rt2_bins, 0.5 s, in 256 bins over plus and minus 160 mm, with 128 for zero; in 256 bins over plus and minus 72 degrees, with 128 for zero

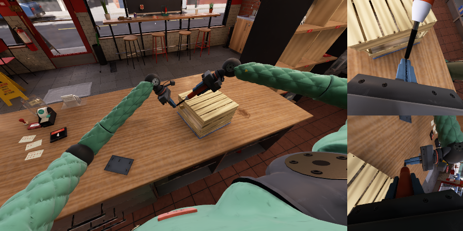R 645 -376 1096, 30 64 -70, 30 64 71, 30. L 700 -258 981, -25 -52 -81, -91 42 0, 2. Base. Head -21 46. Camera 138 -37 1523, 64 -25 -73, -36 -93 0

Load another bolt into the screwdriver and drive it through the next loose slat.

0 128 128 128 128 128 128 207 126 124 133 128 128 128 254 128 128 128 128 128
